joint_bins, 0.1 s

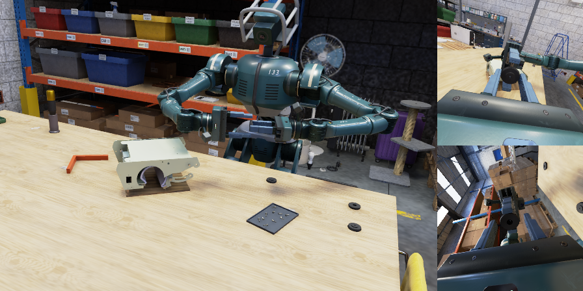R joints 72 17 -74 66 -21 66 5, 486 93 229, -37 93 0, -4 -1 -100, 58. L joints 60 65 -71 113 -8 23 -94, 480 109 229, 36 -93 0, -93 -36 5, 38. Torso joints 297. Base. Camera 1584 458 579, -86 -37 -35, -41 91 6

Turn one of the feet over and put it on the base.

128 128 128 128 128 128 128 41 128 128 128 128 128 128 128 65 128 128 128 128
